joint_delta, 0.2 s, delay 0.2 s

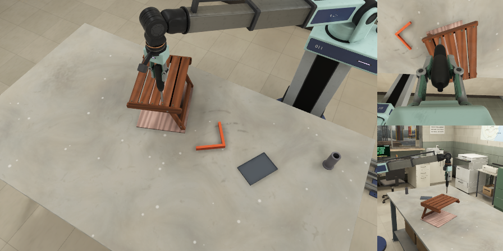R joints 36 102 230 230 -1 -103 -43, 776 -529 372, -1 0 -100, 12 -99 0, 30. Torso joints 675. Base. Camera 1379 -60 1177, -48 -27 -83, -50 87 0

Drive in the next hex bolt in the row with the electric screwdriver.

R500496499499500504500489 B500500500
